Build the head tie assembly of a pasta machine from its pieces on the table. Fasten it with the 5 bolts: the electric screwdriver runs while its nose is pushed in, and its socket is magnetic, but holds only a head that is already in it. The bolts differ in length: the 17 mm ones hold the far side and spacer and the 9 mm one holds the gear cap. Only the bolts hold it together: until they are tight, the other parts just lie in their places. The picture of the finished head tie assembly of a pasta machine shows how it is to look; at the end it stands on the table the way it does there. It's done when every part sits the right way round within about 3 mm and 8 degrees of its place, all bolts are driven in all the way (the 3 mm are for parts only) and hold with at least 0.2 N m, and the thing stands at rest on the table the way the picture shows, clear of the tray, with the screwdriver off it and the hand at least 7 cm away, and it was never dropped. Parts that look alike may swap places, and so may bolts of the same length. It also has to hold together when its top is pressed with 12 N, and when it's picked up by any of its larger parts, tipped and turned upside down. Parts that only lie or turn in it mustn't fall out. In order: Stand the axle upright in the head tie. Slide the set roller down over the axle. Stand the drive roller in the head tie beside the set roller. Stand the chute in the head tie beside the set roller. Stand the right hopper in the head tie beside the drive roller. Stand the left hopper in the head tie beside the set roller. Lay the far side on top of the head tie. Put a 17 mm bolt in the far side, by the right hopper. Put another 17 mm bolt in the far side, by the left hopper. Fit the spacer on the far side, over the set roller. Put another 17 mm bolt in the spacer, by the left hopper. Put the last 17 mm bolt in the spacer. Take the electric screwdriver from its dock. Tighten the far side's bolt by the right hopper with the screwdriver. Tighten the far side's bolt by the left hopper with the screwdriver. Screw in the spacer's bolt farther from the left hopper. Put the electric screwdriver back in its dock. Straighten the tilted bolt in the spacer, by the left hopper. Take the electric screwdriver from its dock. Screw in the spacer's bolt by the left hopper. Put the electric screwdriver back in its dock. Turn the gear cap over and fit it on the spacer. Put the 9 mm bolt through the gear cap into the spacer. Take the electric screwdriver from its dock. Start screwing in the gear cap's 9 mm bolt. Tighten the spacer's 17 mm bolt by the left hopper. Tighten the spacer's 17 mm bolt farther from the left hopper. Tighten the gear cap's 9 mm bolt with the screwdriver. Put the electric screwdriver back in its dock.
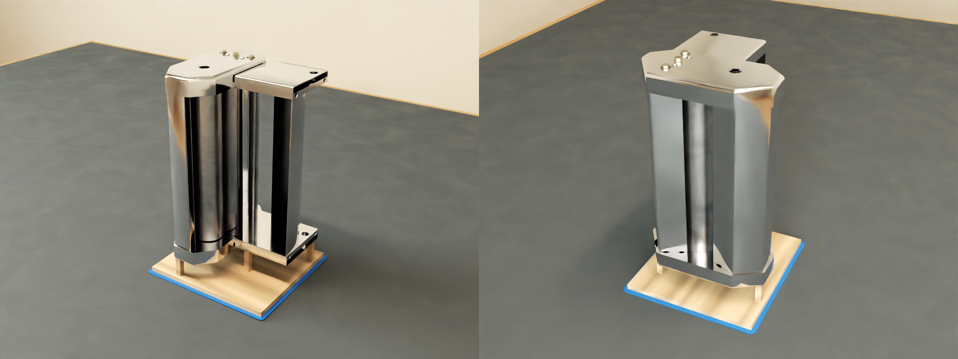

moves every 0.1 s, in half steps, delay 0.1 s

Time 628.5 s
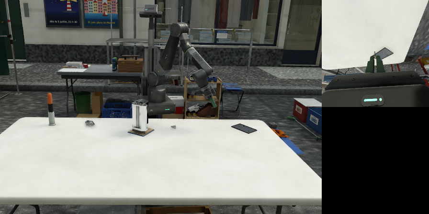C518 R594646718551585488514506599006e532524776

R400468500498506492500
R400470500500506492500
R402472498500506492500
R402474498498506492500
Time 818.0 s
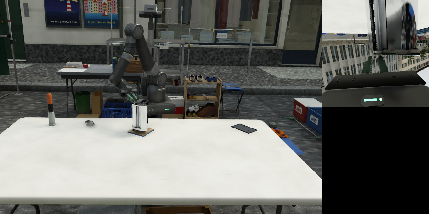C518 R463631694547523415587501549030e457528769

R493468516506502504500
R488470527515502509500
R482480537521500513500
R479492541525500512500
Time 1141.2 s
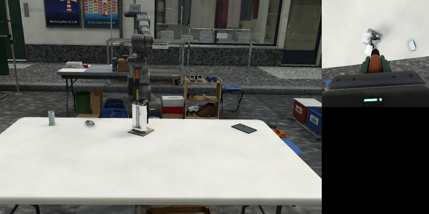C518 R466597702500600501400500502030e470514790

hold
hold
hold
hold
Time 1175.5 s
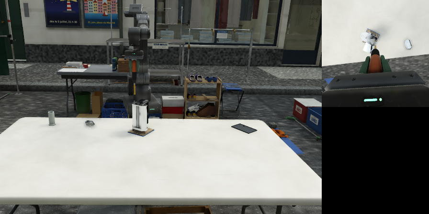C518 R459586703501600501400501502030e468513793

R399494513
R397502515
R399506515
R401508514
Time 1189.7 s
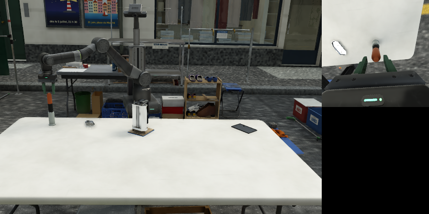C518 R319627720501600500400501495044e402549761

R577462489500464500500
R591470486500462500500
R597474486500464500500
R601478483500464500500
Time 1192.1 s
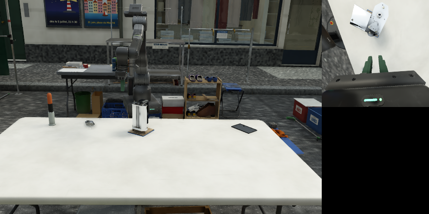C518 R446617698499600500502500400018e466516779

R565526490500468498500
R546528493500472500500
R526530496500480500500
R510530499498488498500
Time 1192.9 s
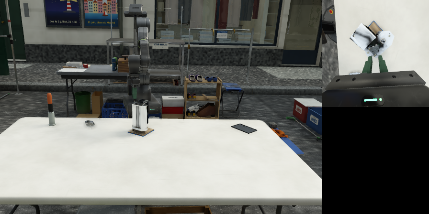C518 R462627696500600500531500405018e471518773

hold
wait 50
R500498502500504500495
R500500502500510500500
R500500502500514500500
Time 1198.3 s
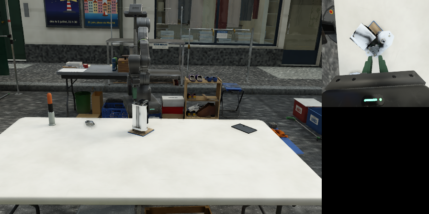C518 R462627696500600500530500405018e471518773

R500500502500520500500
R500500502500526500500
R500500502500530500500
R500502502500532500500
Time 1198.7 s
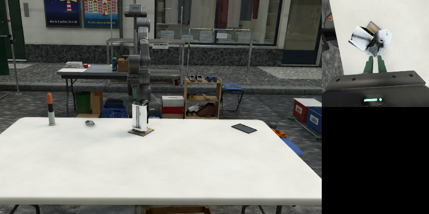C518 R462628696500600500513500401013e471518773

R500502502500534500500
R500502502500534500500
R498500502500536500500
R498500502500536500500
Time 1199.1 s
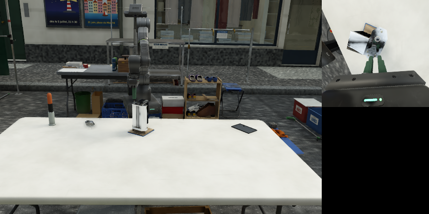C518 R462628696500600500491500400013e471518773

R500500502500534500500
R500502502500534500500
R500502502500536500500
R500500502500536500500
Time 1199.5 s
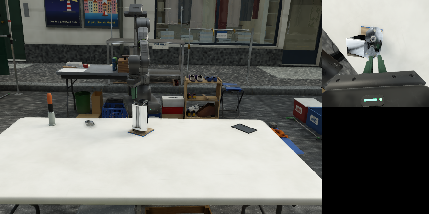C518 R462629696500600500465500406013e471519772

R500500502500536500500
R500500502498534500500
R500502502498534500500
R500502504500536500500
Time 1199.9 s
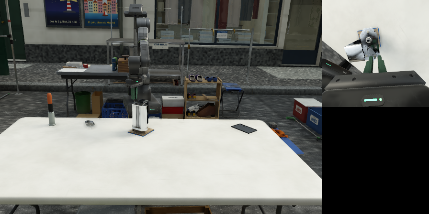C518 R462629696500600500441500419013e471519772

R500502504500536500500
R500500502500534498500
R500500502500534498500
R500502502500536500500
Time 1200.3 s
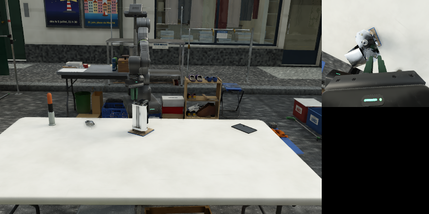C518 R462630696500600500422500438013e471519772

R500502502500536500500
R500500502500534500500
R500500504500530500500
R500500504500526500500
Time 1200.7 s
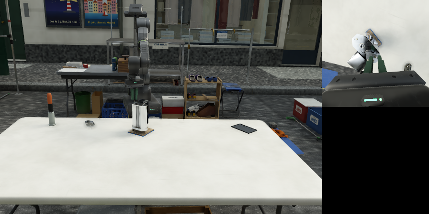C518 R462630696500600500408500461013e471519772

R500500502500524500500
R500500502500520500500
R500500502500514500500
R500500502500508500500
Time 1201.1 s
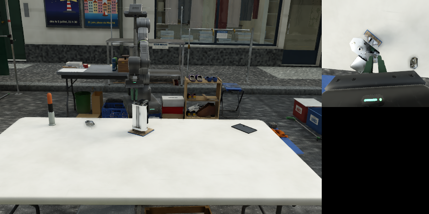C518 R462630696500600500402500479013e471519772

R500500502500504500500
hold
hold
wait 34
R500502502
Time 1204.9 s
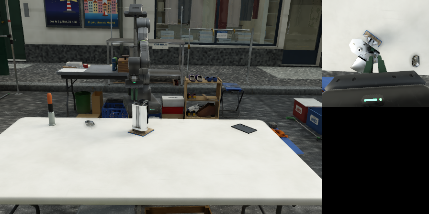C518 R462630696500600500402500482013e471519772

R500506502
R500508502
R500508502
R500506502
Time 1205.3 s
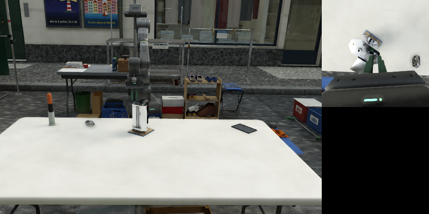C518 R462632696500600500402500482013e471519771

R500504502
R500502502
hold
R500502502
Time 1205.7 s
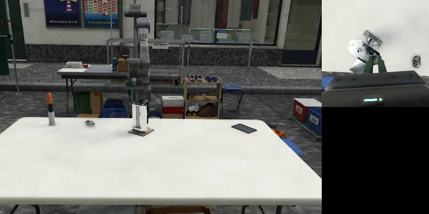C518 R462633696500600500402500482013e471519770

hold
hold
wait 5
R500500502498500500497
R500500502498500500496
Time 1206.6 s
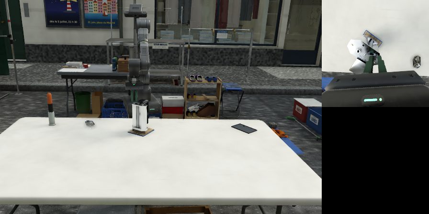C518 R462633696500600500402500482013e471519770

R500498502500500500508
hold
hold
R500500502500500500497
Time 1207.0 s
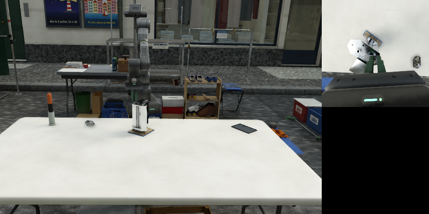C518 R462633696500600500402500482011e471519770

hold
hold
hold
hold
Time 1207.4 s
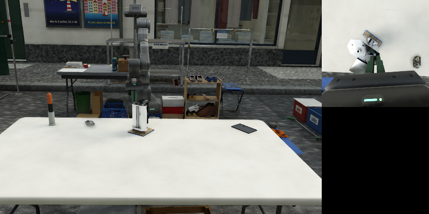C518 R462634696500600500402500482007e471520770

hold
hold
hold
hold
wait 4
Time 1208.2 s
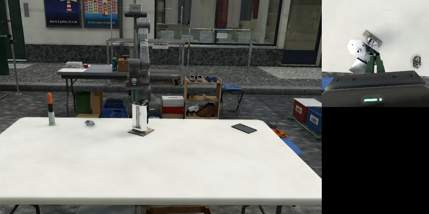C518 R462634696500600500402500482007e471520770

hold
hold
hold
hold
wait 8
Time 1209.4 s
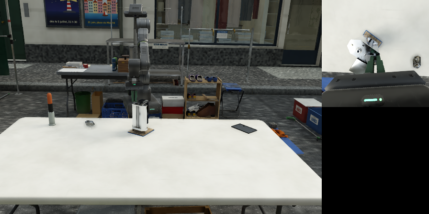C518 R462634696500600500402500482007e471520770

hold
hold
hold
hold
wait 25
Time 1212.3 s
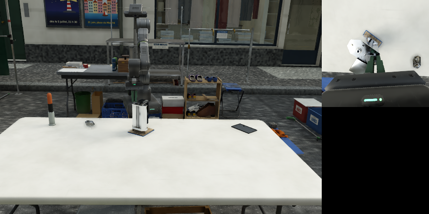C518 R462634696500600500402500482007e471520770

hold
hold
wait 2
R500498500
R502496500
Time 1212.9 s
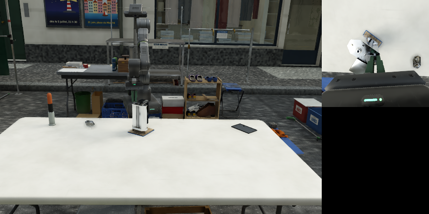C518 R462634696500600500402500482007e471520770

R502496500
R502496500500500500497
R502496500
R502496500
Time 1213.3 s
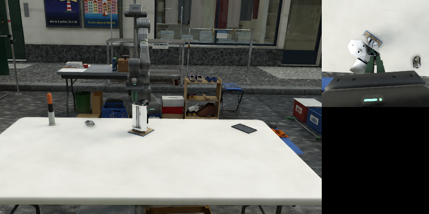C518 R462633696500600500402500482007e471520770

R500496500498502500508
R500498500
R500498504500500500500
hold
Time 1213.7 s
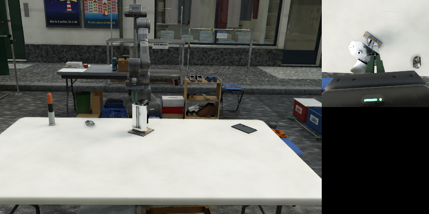C518 R462633695500600500401500483006e471520770

hold
hold
hold
hold
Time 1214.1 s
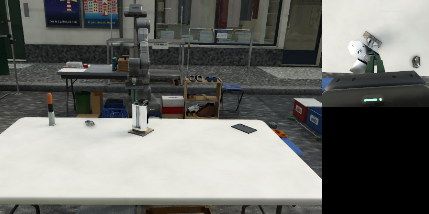C518 R462633695500600500401500483007e471520770

hold
hold
hold
hold
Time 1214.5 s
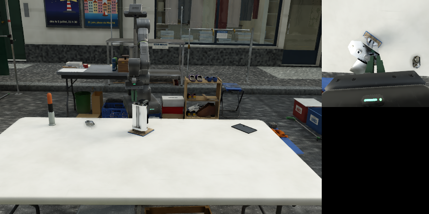C518 R462633695500600500401500483007e471520770

hold
hold
hold
hold
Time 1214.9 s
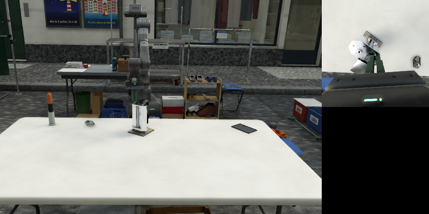C518 R462633695500600500401500483007e471520770

hold
hold
hold
hold
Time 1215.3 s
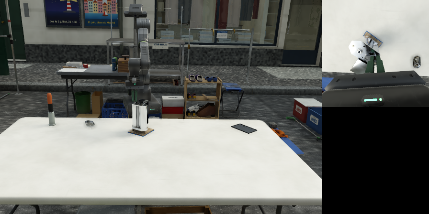C518 R462633695500600500401500483007e471520770

hold
hold
hold
hold
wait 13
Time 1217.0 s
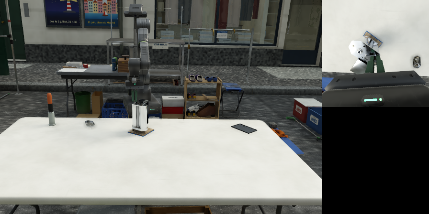C518 R462633695500600500401500483007e471520770

hold
hold
hold
hold
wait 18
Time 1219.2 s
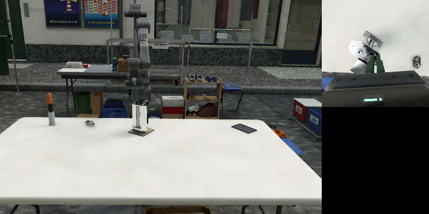C518 R462633695500600500401500483007e471520770

hold
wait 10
R500498502
R498498502
hold
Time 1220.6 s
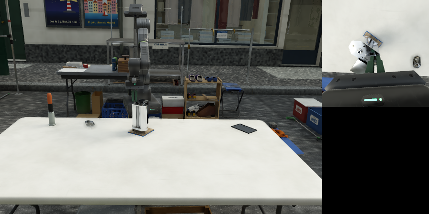C518 R462633695500600500401500483007e471520770

hold
hold
hold
hold
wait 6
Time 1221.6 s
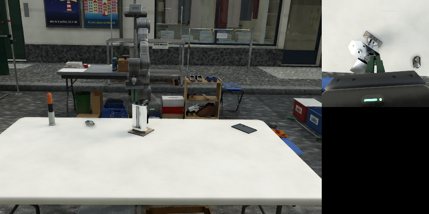C518 R462633695500600500401500483007e471520770

hold
hold
hold
hold
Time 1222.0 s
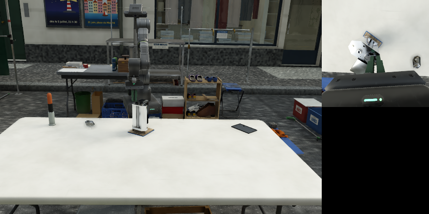C518 R462633695500600500401500483007e471520770

hold
hold
hold
hold
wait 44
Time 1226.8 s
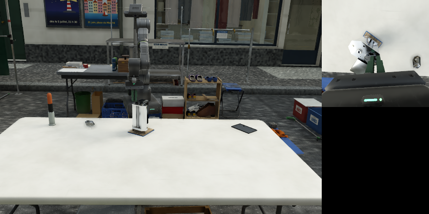C518 R462633695500600500401500483007e471520770

hold
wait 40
R498498504
hold
hold
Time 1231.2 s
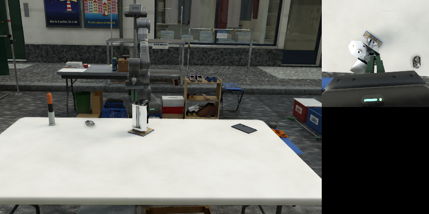C518 R462632695500600500401500483007e471519770

R498500504
R496500504
hold
R500498502
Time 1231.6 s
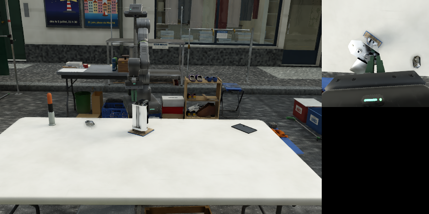C518 R462632696501600500401501483007e471519770

hold
hold
hold
hold
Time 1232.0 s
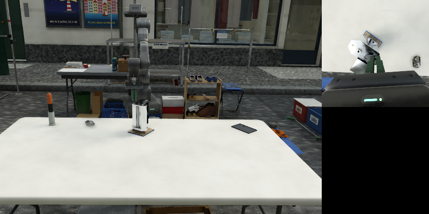C518 R462632696500600500401500483006e471519770

hold
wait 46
R498500502
hold
hold
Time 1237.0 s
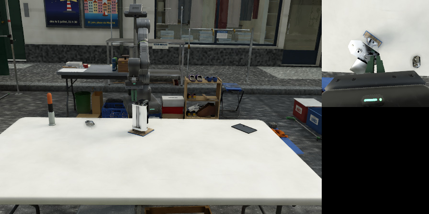C518 R462632696501600500401501483007e471519770

hold
hold
R496498504
hold
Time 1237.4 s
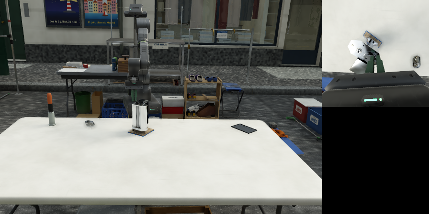C518 R462632696501600500401501483006e471519770

R500498502
R500500502
hold
hold
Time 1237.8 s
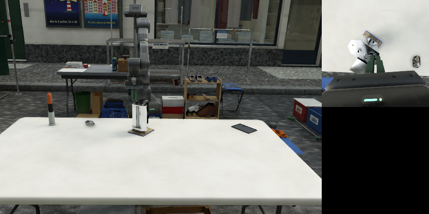C518 R462632696500600500401500483006e471519770

hold
hold
hold
hold
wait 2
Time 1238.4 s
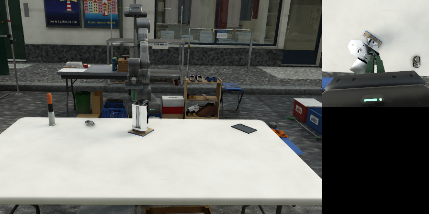C518 R462632696501600500401501483006e471519770

hold
hold
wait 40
R498498502
hold
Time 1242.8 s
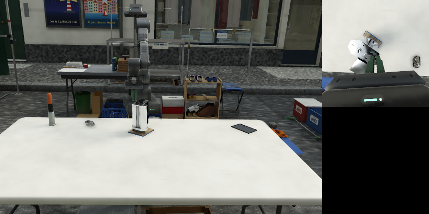C518 R462632696501600500401501483006e471519770

R498496502
R498494502
R496494502
R496494502
